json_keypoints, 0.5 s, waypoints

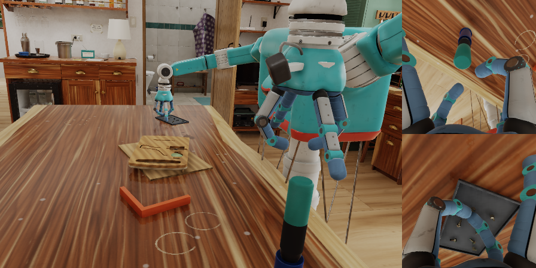R 467 -552 776, 2 1 -100, -99 -16 -2, 0, tips 0 -5 111, 84 0 117, 0 6 110, -85 0 117. L 303 587 1030, 0 0 -100, 100 -1 0, 26, tips 0 20 111, 96 0 109, 0 -20 111, -92 0 112. Base. Camera 477 953 1166, -12 -95 -30, -99 12 5
{"right": {"points": [464.9, -552.2, 896.5, 477.2, -549.9, 776.7, 457.5, -553.1, 776.3], "thumb": [0.0, -5.3, 111.0], "index": [84.1, 0.0, 117.1], "middle": [0.0, 6.1, 110.4], "ring": [-84.5, 0.0, 117.0]}, "left": {"points": [302.5, 587.7, 1150.4, 325.8, 587.2, 1030.4, 279.5, 587.5, 1030.3], "thumb": [0.0, 19.9, 111.0], "index": [96.1, 0.0, 108.7], "middle": [0.0, -19.8, 111.5], "ring": [-92.4, 0.0, 111.9]}, "base": [0.0, 0.0, 0.000]}

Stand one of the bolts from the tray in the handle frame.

{"right": {"points": [468.2, -551.9, 901.2, 477.3, -550.4, 781.1, 457.5, -553.6, 781.2], "thumb": [0.0, -4.3, 110.0], "index": [88.7, 0.0, 114.5], "middle": [0.0, 4.0, 109.3], "ring": [-88.6, 0.0, 115.1]}, "left": {"points": [302.1, 588.3, 1150.5, 325.3, 587.6, 1030.5, 279.1, 588.1, 1030.5], "index": [96.1, 0.0, 108.9], "middle": [0.0, -19.9, 111.4], "ring": [-96.0, 0.0, 108.4]}, "base": [0.5, 0.0, 0.001]}
